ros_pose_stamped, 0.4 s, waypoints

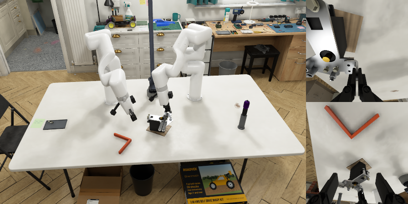R 497 -160 955, -10 27 -96, -94 -35 0, 80. L 385 75 907, 8 24 -97, -95 32 0, 4. Camera 1769 -90 1938, -82 4 -58, 6 100 -2
right_pose: {position: {x: 0.4973, y: -0.1601, z: 0.9546}, orientation: {x: -0.811, y: 0.566, z: 0.121, w: 0.084}}
right_gripper: {position: 0.0798}
left_pose: {position: {x: 0.3849, y: 0.0751, z: 0.9066}, orientation: {x: -0.579, y: 0.805, z: 0.076, w: 0.105}}
left_gripper: {position: 0.0041}

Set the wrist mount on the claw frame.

right_pose: {position: {x: 0.4974, y: -0.1600, z: 0.9546}, orientation: {x: -0.811, y: 0.566, z: 0.121, w: 0.084}}
left_pose: {position: {x: 0.3857, y: 0.0750, z: 0.9088}, orientation: {x: -0.578, y: 0.805, z: 0.079, w: 0.108}}
left_gripper: {position: 0.0000}
